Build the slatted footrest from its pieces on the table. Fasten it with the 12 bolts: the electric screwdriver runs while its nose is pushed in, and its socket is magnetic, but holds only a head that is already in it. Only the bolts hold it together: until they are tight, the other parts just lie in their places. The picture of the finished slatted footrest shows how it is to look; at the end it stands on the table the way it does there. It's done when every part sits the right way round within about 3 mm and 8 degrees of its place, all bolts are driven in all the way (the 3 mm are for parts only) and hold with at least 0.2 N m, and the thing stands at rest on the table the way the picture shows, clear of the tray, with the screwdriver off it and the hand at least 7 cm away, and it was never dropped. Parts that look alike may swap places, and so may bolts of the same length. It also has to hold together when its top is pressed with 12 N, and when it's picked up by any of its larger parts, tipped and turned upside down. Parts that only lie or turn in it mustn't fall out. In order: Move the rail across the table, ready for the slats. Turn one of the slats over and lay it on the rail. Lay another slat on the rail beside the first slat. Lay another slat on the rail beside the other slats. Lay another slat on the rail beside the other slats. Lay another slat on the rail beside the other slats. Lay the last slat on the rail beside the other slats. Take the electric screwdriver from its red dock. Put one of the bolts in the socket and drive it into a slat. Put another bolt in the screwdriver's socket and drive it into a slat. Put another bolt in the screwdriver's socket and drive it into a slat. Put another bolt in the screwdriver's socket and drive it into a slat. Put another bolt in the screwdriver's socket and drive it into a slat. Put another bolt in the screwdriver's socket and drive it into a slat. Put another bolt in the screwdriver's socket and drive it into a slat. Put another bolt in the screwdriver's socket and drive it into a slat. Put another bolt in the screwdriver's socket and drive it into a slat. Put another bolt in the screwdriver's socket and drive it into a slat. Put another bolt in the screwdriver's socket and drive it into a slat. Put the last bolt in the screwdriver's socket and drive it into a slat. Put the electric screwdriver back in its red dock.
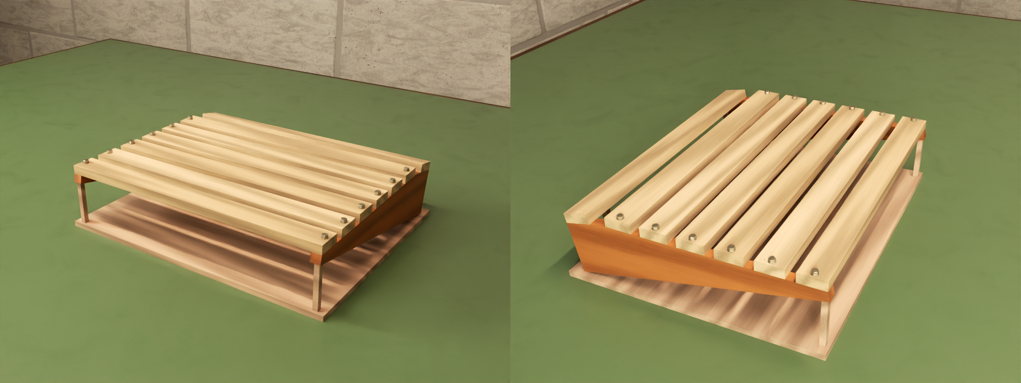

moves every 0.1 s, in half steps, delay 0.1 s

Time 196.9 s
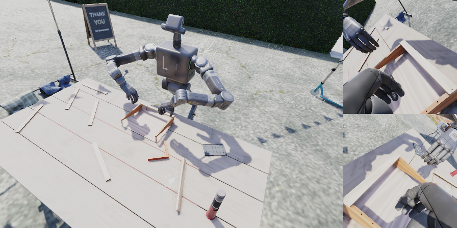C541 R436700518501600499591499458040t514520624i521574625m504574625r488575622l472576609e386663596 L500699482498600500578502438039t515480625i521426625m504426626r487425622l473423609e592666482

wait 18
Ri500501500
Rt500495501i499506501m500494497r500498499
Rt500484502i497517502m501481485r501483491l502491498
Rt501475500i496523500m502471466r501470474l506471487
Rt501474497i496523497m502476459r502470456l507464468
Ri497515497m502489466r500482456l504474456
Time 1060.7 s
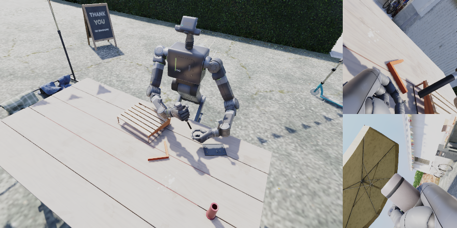C541 R536661453586449504499491400000t536565602i520535572m505533572r491529568l479528567e472701549 L541716453413514547544482588000t518459605i519447607m507455563r490457556l478458551e626706525

L498486501
L496478501
L495474503
L498476501
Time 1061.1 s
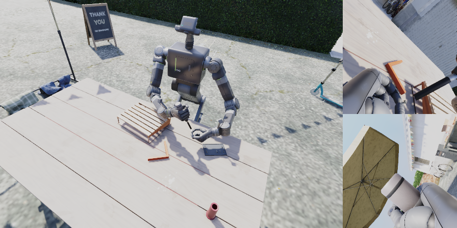C541 R536661453586449504499491400000t536565602i520535572m505533572r491529568l479528567e472701549 L540713453413514547544482588000t518459605i519447607m507455563r490457556l478458551e627705524

L500480502
L500486502
hold
Rm501509484
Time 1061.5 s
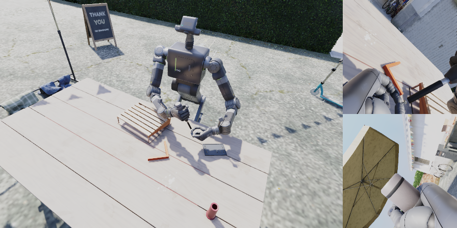C541 R536661453586449504499491400000t536565602i520535572m505533572r491529568l479528567e472701549 L540711453413514547544482588000t518459605i519447607m507455563r490457556l478458551e627704524

L500498502
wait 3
Rt497509495 L497496503
Rm500509483 L497494503
L495492503
L495490503i501505497
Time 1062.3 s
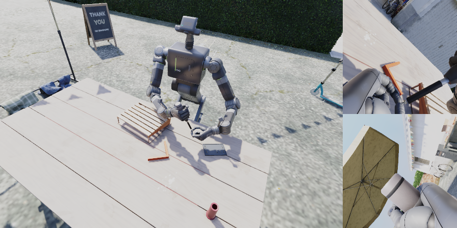C541 R536661453586449504499491400000t537565602i520535572m506533572r491529568l479528567e472701549 L540711453413514547544482588000t518459605i519447607m507455563r490457556l478458551e627704524

L495488503
L495488503
hold
Rl500511480
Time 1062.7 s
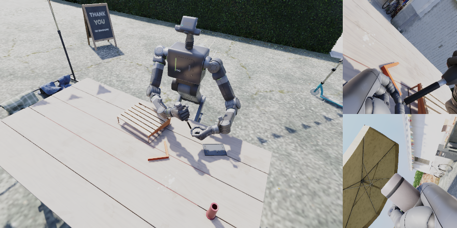C541 R536661453586449504499491400000t537565602i520535572m506533572r491529568l479528567e472700549 L539709453413514547544482588000t518459605i519447607m507455563r490457556l478458551e627704524

Rm499509483
hold
Rt497508494
Rr499514483
L498494501t502493497i502508495m500500501
L495490503t503488493i503512491
Rt497508496m500509483 L493488502t502487493i502513491
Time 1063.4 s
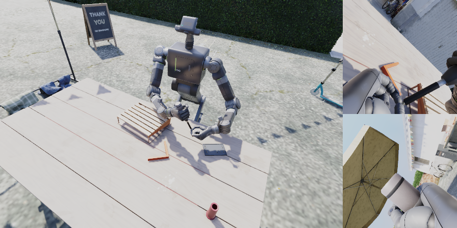C541 R536661453586449504499491400000t536566601i520535572m505533572r492529568l479528567e472700548 L539709453413514547544482588000t518459605i521447607m507455563r490457556l478458551e627704523

L493486502t502486492i501514490
L493488502m500500499
Rt497508495 Lt503487492
Rr498514483 L496490501
